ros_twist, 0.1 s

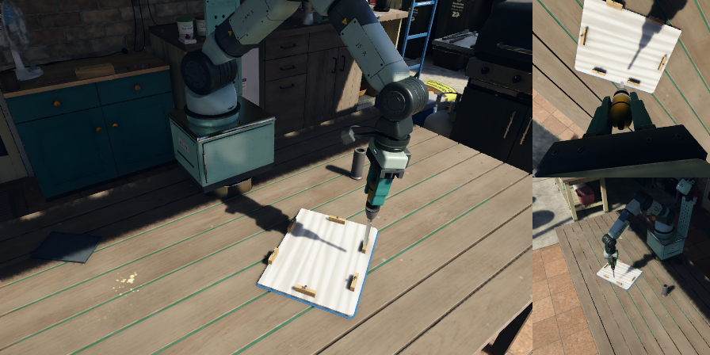R 508 104 209, -4 -7 -100, -87 50 0, 32. Camera 930 -479 697, -69 47 -55, 56 83 1

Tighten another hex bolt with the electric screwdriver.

twist: {linear: {x: 0.097, y: -0.148, z: 0.020}, angular: {x: 0.00, y: -0.03, z: -0.16}}
gripper: {position: 0.001}
